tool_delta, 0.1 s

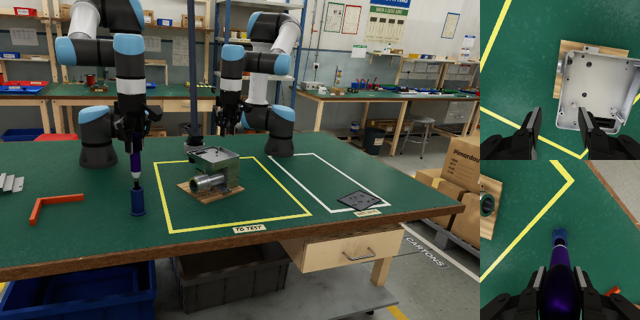R -285 316 888, 0 100 0, -45 0 -90, 34. L -22 333 1155, -1 100 1, -62 0 -78, 45. Camera 544, 2 36 93, 100 -7 0

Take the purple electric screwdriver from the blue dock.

R499501450500500500490 L544474508500500470492
